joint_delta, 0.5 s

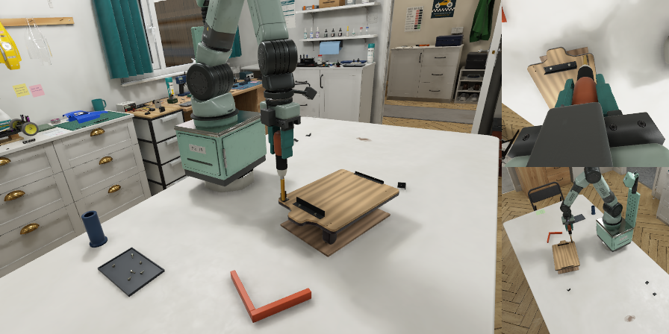R joints -5 22 -29 129 19 33 69, 335 -154 233, 0 0 -100, -95 31 0, 34. Camera 717 -763 517, -57 71 -41, 80 59 -8

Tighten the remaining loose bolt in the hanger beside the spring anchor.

R493495493499491506509466
